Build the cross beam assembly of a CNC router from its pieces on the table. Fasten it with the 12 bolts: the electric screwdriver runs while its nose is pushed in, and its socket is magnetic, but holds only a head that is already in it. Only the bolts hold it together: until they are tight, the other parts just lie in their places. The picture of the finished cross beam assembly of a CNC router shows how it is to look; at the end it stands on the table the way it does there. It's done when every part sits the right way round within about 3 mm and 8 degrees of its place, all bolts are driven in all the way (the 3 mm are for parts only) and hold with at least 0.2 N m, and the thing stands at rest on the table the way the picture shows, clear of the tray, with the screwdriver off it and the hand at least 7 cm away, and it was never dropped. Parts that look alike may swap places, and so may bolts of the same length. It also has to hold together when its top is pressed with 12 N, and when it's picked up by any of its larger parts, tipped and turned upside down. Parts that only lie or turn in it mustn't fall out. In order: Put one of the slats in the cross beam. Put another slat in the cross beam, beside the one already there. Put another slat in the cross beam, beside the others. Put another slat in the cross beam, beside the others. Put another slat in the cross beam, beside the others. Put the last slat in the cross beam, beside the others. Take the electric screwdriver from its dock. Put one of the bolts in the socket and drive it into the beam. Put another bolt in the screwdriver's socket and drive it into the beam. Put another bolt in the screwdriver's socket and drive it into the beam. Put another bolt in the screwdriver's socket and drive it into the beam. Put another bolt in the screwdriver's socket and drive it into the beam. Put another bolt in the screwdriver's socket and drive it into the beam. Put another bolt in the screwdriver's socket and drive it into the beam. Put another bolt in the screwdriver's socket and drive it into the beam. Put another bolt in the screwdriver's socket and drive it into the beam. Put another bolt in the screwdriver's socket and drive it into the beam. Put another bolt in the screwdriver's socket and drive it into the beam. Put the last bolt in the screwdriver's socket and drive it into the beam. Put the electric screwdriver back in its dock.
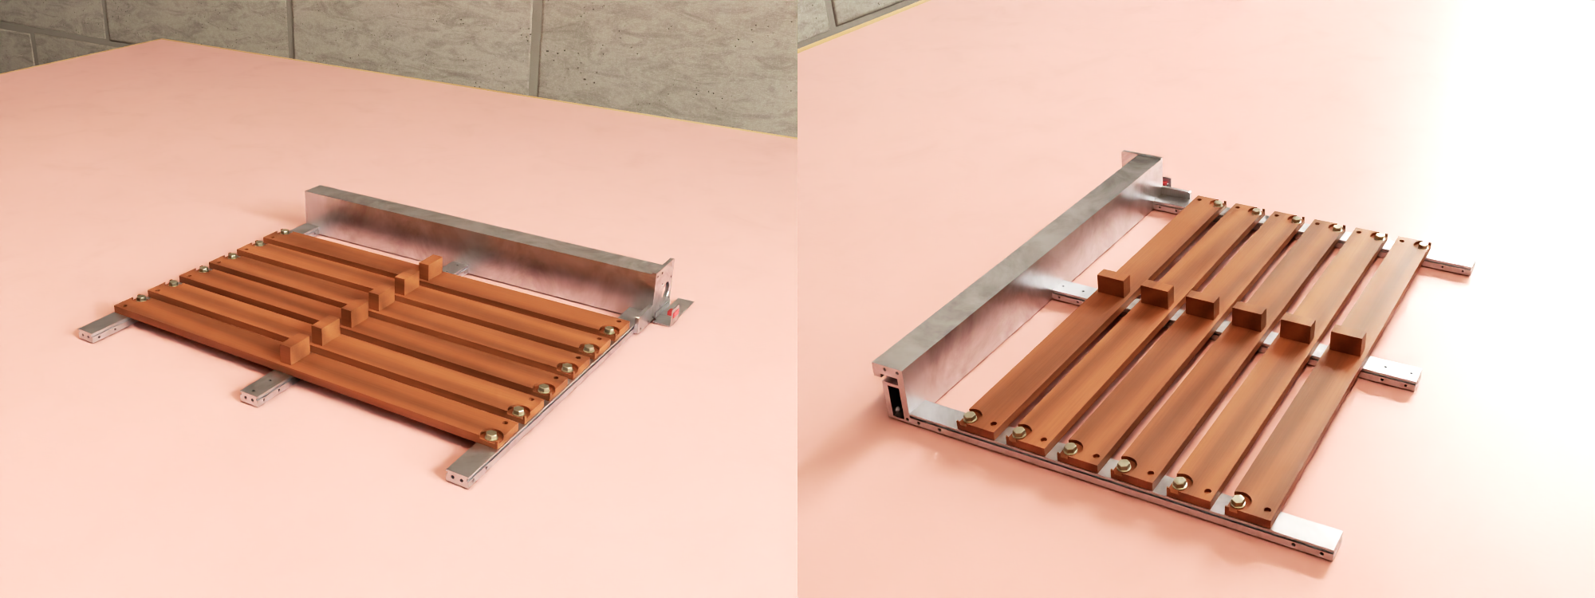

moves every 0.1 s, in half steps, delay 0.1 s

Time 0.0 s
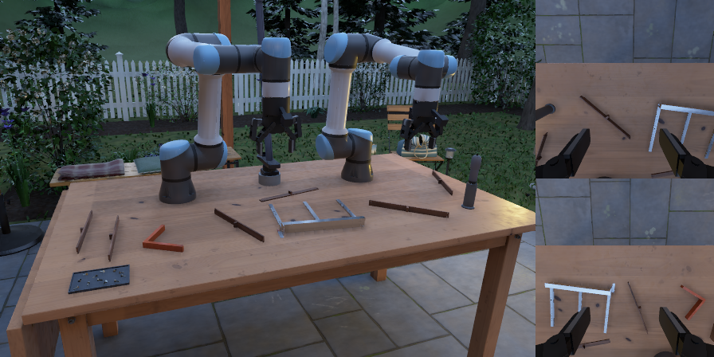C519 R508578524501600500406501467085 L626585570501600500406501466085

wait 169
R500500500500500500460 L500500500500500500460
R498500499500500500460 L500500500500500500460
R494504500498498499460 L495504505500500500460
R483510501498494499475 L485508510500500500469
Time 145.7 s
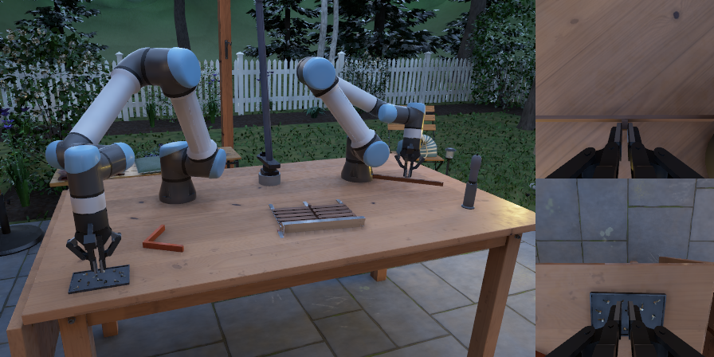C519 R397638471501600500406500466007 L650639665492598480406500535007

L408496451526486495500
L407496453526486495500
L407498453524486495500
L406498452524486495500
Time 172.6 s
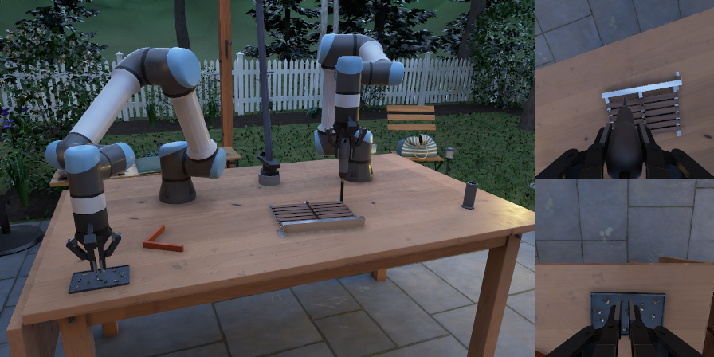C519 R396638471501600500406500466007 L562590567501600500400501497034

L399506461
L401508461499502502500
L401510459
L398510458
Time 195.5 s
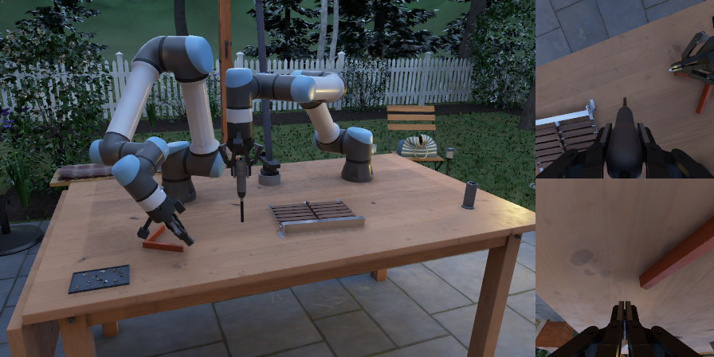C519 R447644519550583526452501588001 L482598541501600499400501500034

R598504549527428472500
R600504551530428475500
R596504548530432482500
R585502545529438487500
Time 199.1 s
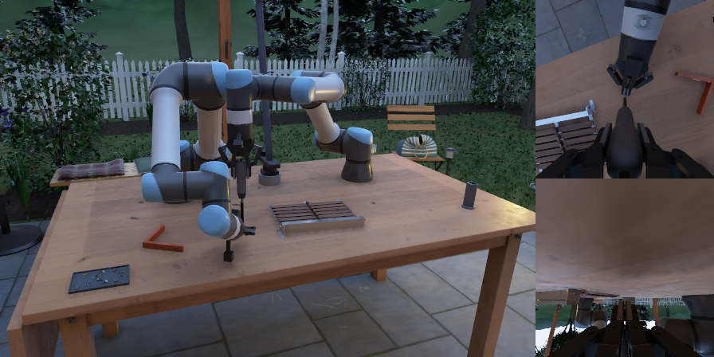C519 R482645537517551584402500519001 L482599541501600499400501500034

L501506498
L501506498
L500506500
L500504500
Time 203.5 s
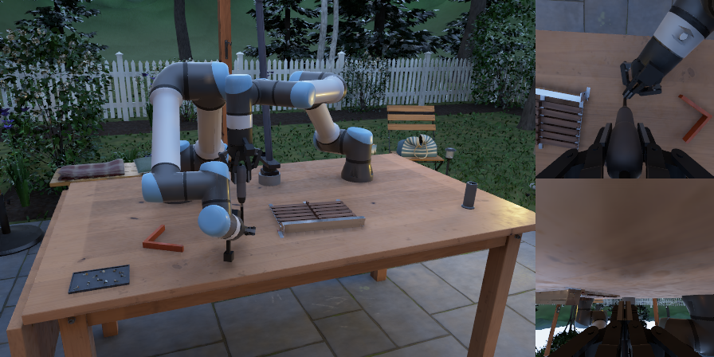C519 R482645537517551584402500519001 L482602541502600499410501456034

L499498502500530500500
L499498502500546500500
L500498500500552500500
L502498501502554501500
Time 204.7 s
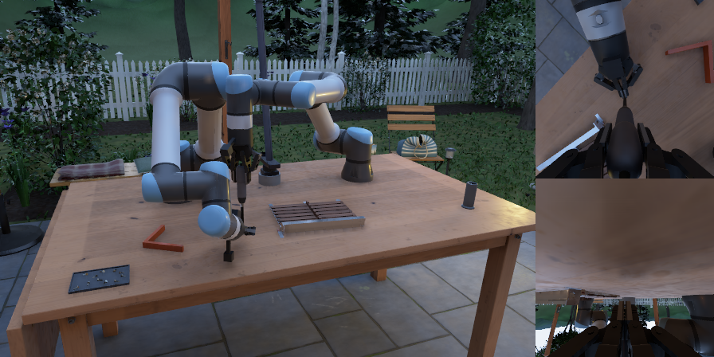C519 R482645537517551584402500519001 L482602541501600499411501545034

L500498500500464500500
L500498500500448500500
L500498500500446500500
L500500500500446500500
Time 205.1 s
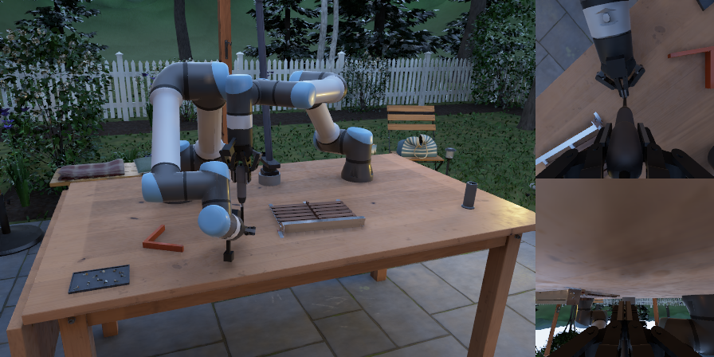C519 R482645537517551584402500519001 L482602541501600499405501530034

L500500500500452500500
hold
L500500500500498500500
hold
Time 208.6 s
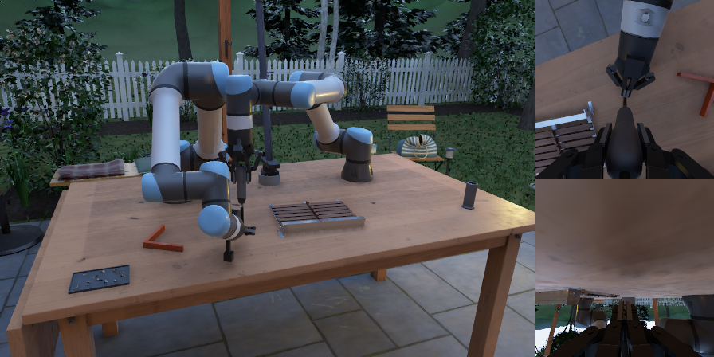C519 R482645537517551584402500519001 L482603541501600499400501500034

L499498502
hold
hold
hold
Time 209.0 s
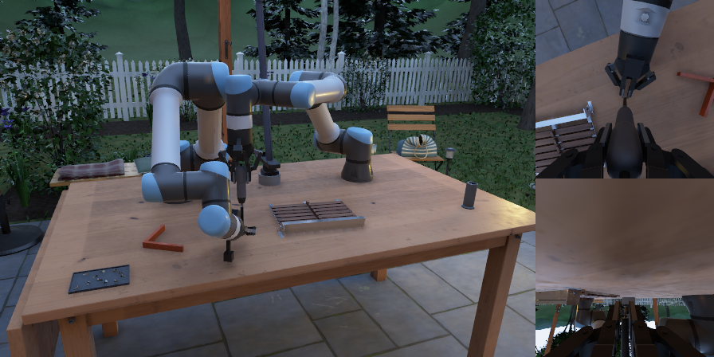C519 R482645537517551584402500519011 L482603541501600499400501500034

hold
hold
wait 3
L500494500
L500488500
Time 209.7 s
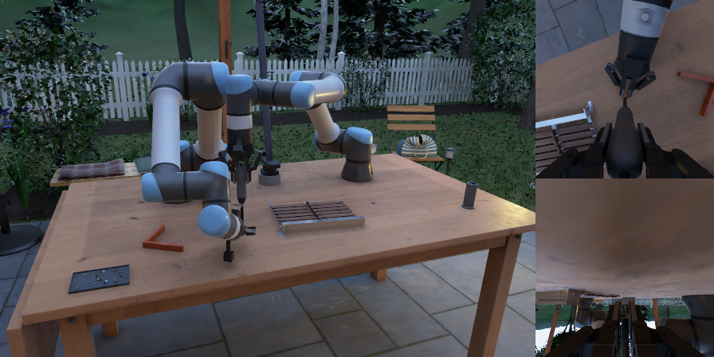C519 R482645537517551584402500519011 L482603541501600499400501500034

R497500495 L505482504
R495500488 L514478510
R488498478498502501500 L527478522
R480498469493504502500 L540484536
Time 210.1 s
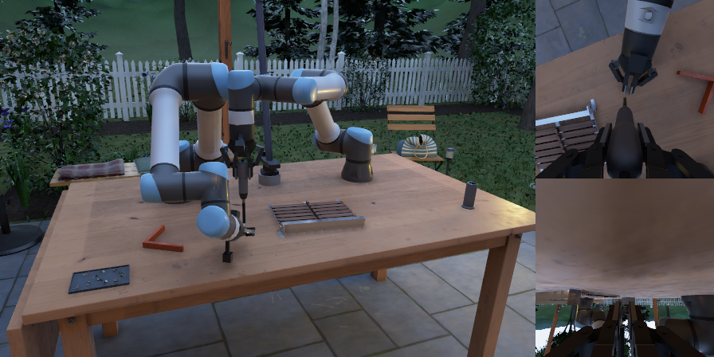C519 R481645535517551584402500519011 L484599543501600499400501500034

R461498462485506502500 L553492548
R442498454478510504500 L564500560
R424496451471514508500 L570506568
R416496453466516509500 L571508566
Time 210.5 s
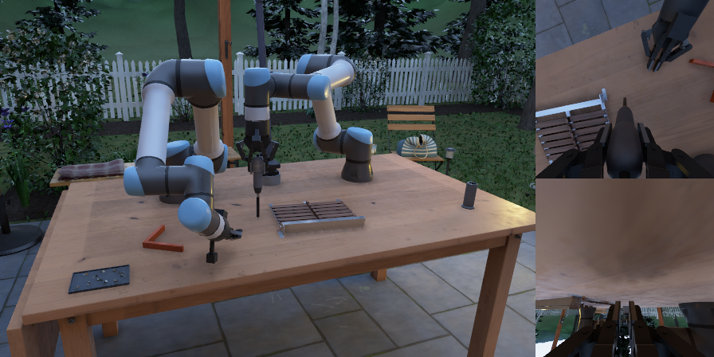C519 R471645526520562576403500525011 L496599554501600499400501500034

R408494451464518510500 L568512559
R404494452463518514500 L561516555
R406492452462518516500 L548522543
R407494453462518516497 L535524531
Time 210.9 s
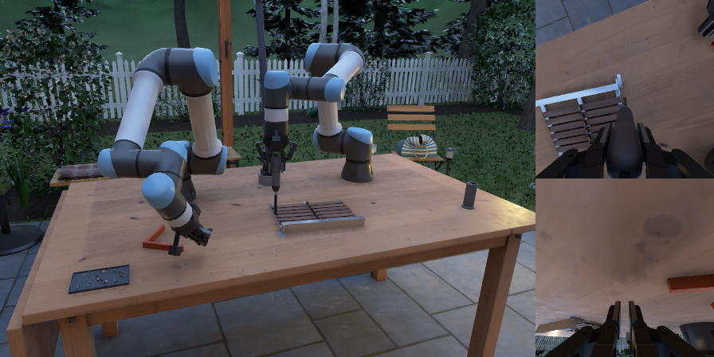C519 R451643516523581555408500538011 L510602567501600499400501500034

R405496454462516518500 L520522518
R406494457463516519500 L508514509
R406494457465518521500 L503510503
R409496455467518522500
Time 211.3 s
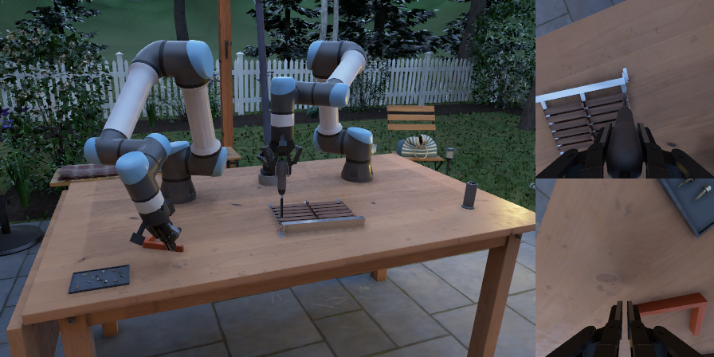C519 R431642506517594529413501550006 L514607570501600499400501500034

R407496455466518524500
R407496455466518524500
R409498453466518526500
R411502454468518526500
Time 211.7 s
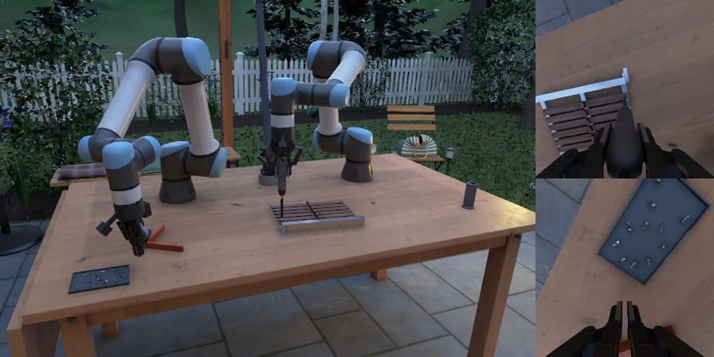C519 R411642496504600504421501561006 L514607570501600499400501500034

R413504456469518527500
R418506460471516527500
R429508465476514524500
R444510471482512520500
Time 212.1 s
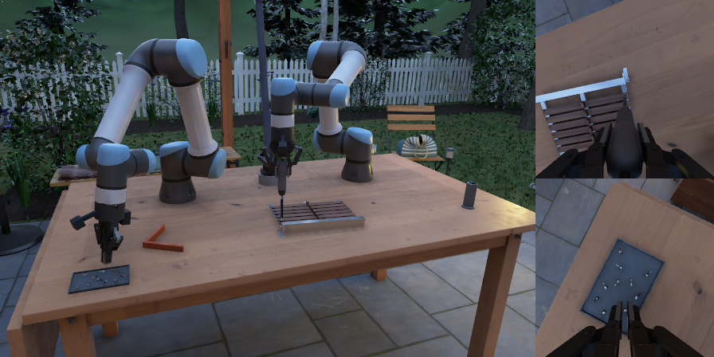C519 R392642487485597484429501571006 L514607570501600499400501500034

R464512479488508513500
R481514486491504508500
R491510493
hold
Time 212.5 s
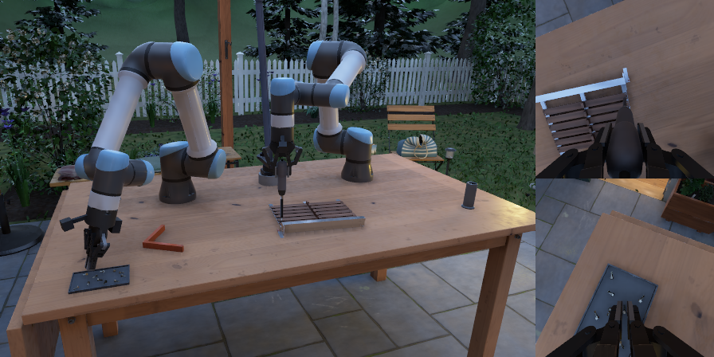C519 R385645483476594477433501574006 L514607570501600499400501500034

R501500498499500502500 L499498502
hold
hold
hold
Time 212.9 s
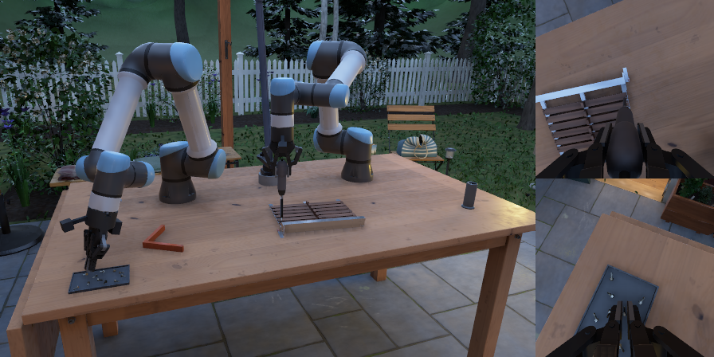C519 R385645483475594477433501574006 L514607570501600499400501500034

hold
hold
hold
hold
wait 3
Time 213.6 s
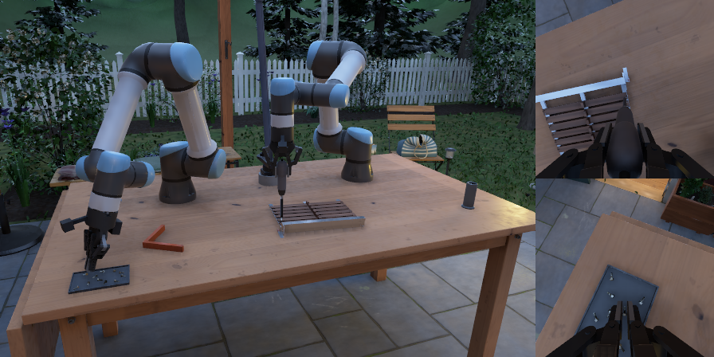C519 R385645483475594477433501574006 L514607570501600499400501500034

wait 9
L500502500
L498504499
L498504501
L499504504
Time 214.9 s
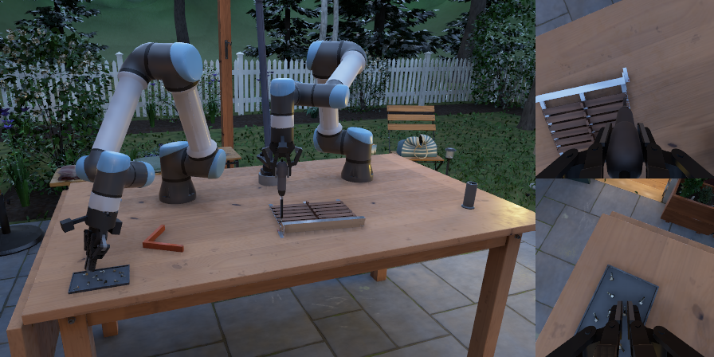C519 R385645483475594477433501574006 L514608570501600499400501500034

L499506504
L497506503
L498504501
hold
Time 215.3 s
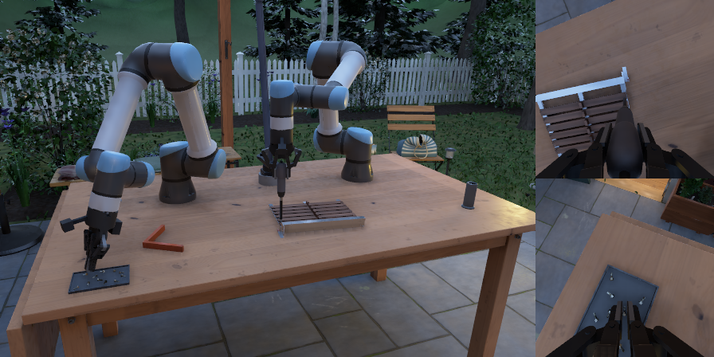C519 R385645483475594477433501574006 L513609571501600499400501500034

L500500500
L500502500
L500502500
L500502500
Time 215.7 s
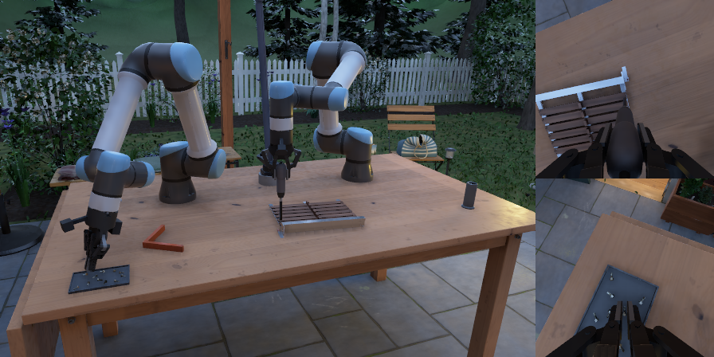C519 R385645483475594477433501574006 L513610571501600499400501500034

L500502500
L502502501
hold
L502500501
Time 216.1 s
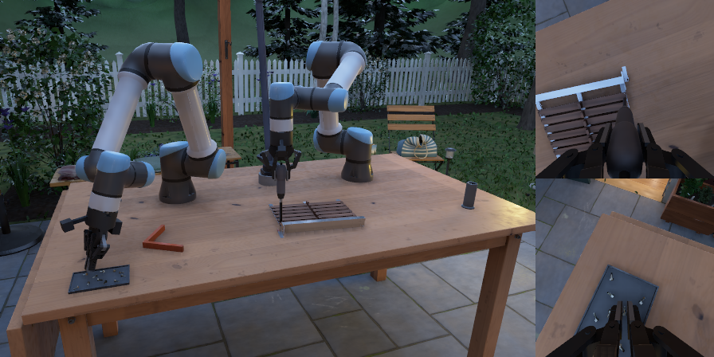C519 R385645483475594477433501574006 L514611571501600499400501500034

L500502500
L500502500
L500502500
L500498500
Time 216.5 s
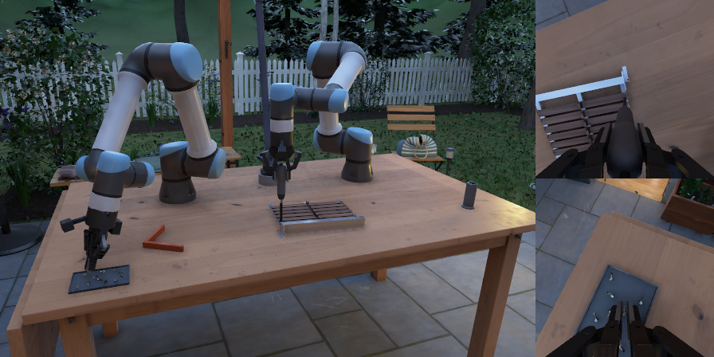C519 R385645483475594477433501574006 L514611571501600499400501500034

hold
hold
hold
hold
hold
hold
hold
hold
L500500500
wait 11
L501500502
L499500504
L498500501
L496500499
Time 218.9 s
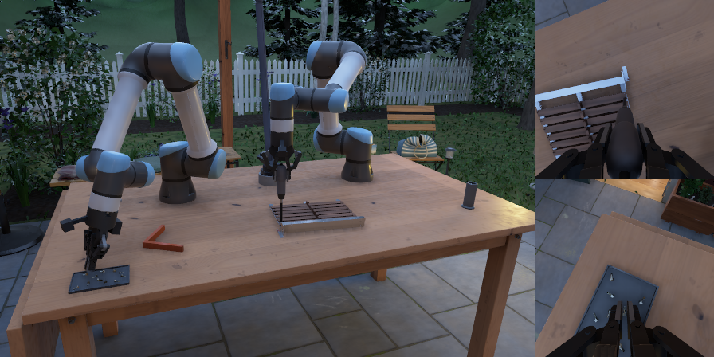C519 R385645483475594477433501574006 L514611571501600499400501500034

L497500497
L499500496
L503500497
L505500497
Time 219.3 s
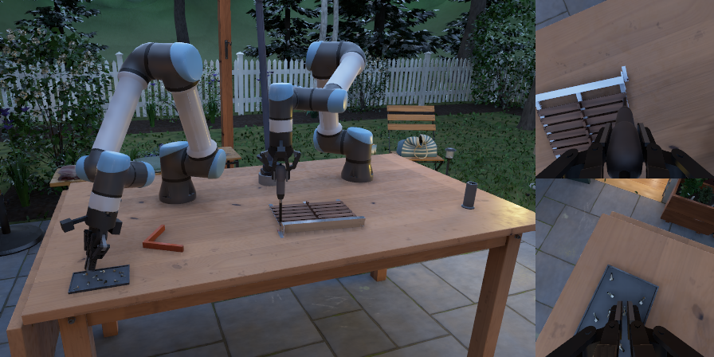C519 R385645483475594477433501574006 L513611571501600500400501500034

L504500501
hold
L499500504
hold
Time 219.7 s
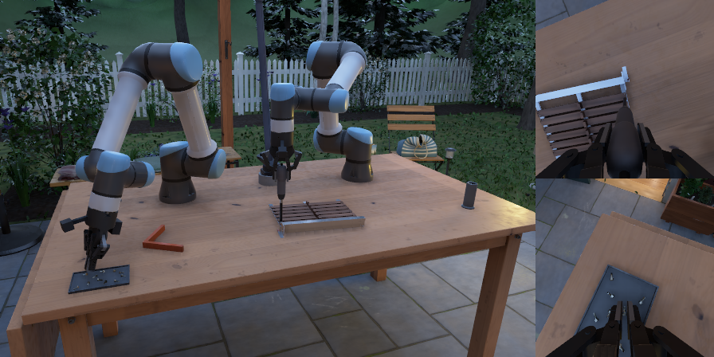C519 R385645483475594477433501574006 L514611571501600499400501500034

hold
L498500499
L499502498
hold
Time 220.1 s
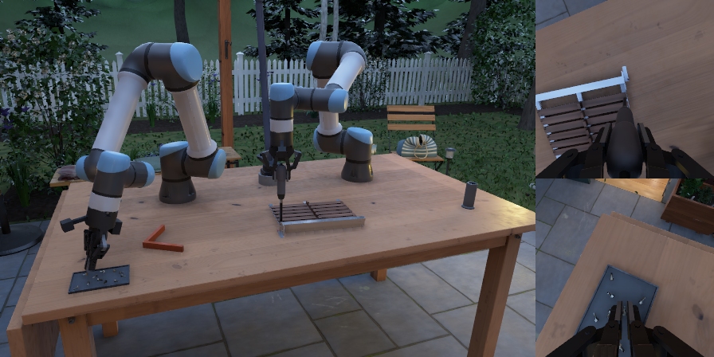C519 R385645483475594477433501574006 L514611571501600499400501500034

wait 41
L500502500
L500504500
R500504500 L500506500
R502512499
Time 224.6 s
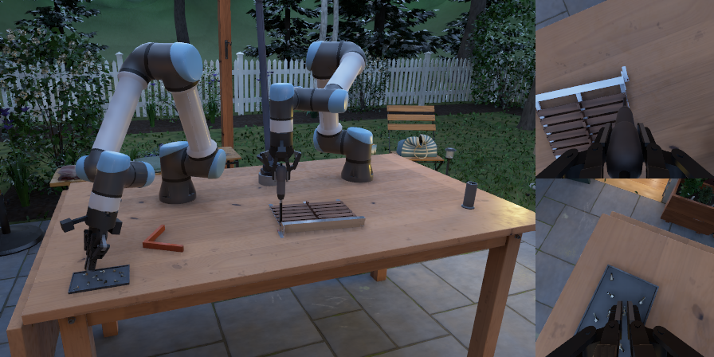C519 R385645483475594477433501574006 L513611571501600499400501500034

R502518501500498500500 L500508500
R502522501 L502510501
R500520500
R500516500 L500508500
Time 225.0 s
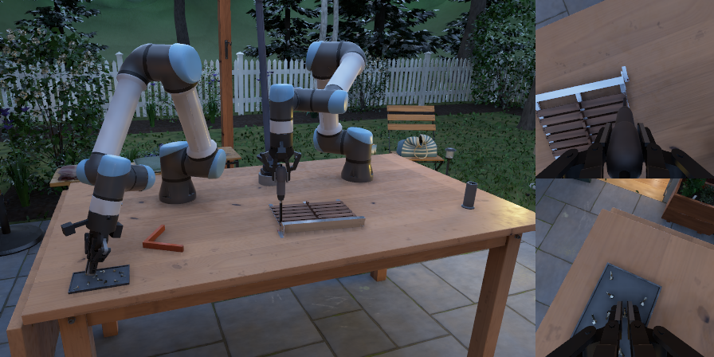C519 R385648483475594477432501573006 L513612571501600499400501500034

R500510500
R500506500
L500508500
R500504500 L500510500
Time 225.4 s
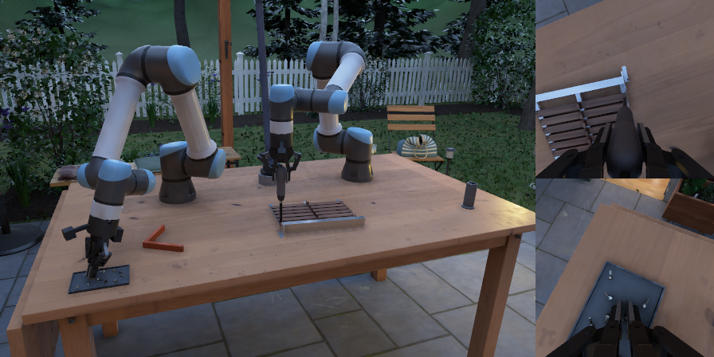C519 R385651483475594477432501574006 L513612571501600499400501500034

hold
hold
R500504500500500500494
hold
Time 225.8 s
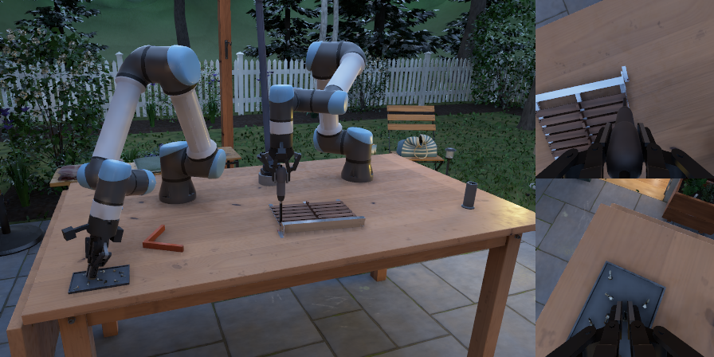C519 R385651483475594476432501574006 L513612571501600500400501500034

hold
hold
L500508500
L500510500
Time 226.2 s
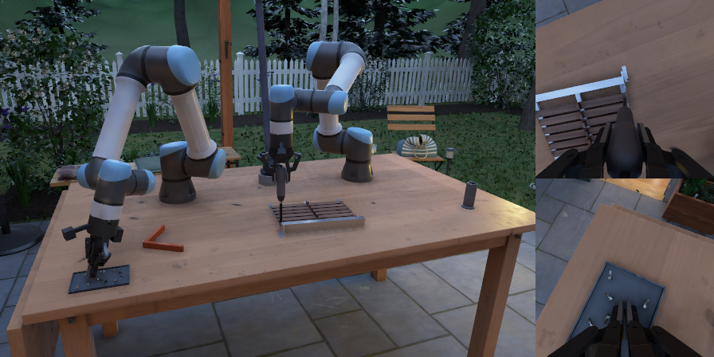C519 R385651483475594476432501574001 L513612571501600500400501500034

hold
hold
L500510500
hold
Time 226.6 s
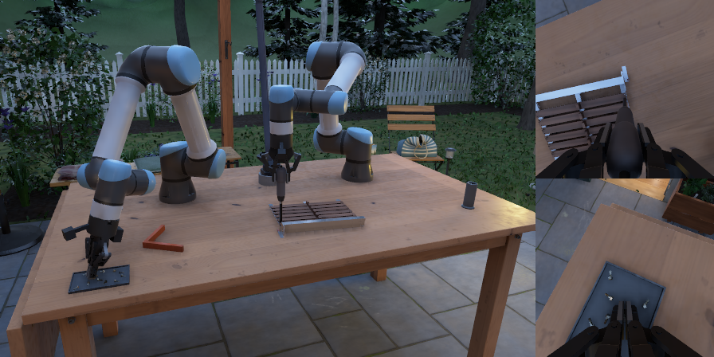C519 R385651483475594476432501574001 L513613571501600500400501500034

hold
R499502502 L499510502
R499496502
R499486502
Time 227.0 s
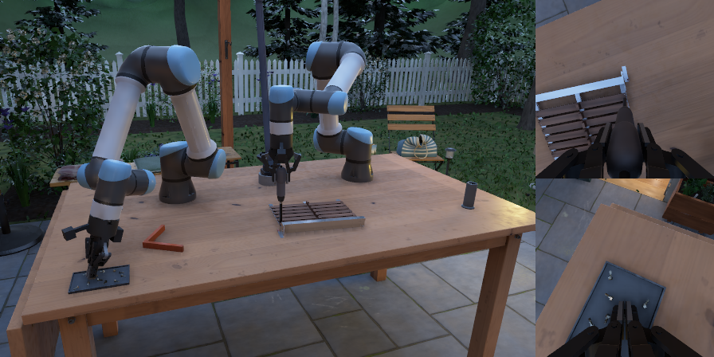C519 R385651483475594476432501574001 L513613571501600500400501500034

R500478500
R500474500 L500510500
R500480500
R500488500
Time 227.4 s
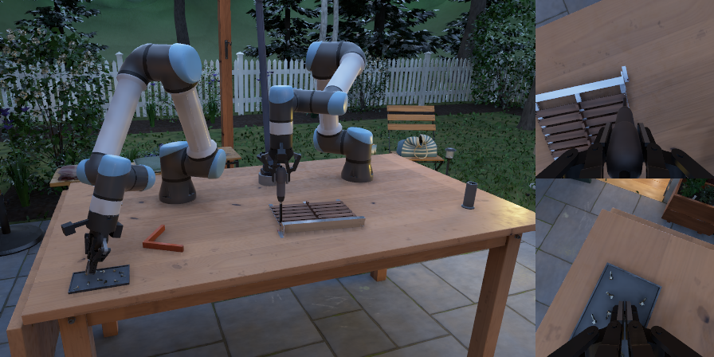C519 R385647483475594476432501574001 L513613571501600499400501500034

hold
hold
hold
hold
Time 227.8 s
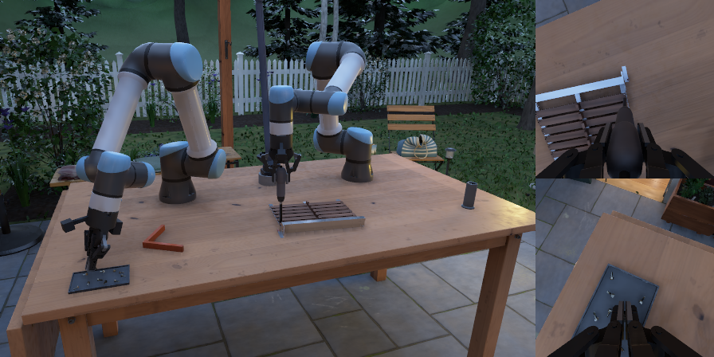C519 R385645483475594476432501574001 L513613571501600499400501500034

hold
hold
hold
hold
